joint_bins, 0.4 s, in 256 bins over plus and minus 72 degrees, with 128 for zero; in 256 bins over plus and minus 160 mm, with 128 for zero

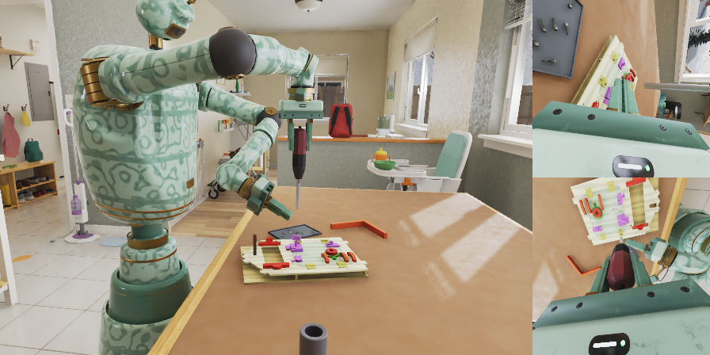R joints 106 18 -93 90 135 -110 1, 484 -49 303, 0 -1 -100, -96 -27 1, 34. L joints 82 3 -128 106 38 -107 41, 452 -26 100, 86 -16 -48, 34 -53 78, 2. Torso joints 338. Base. Camera 536 -992 410, -15 97 -20, 99 15 0

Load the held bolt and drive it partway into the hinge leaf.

128 128 128 128 128 128 128 57 115 123 124 118 116 101 79 0 128 128 128 128
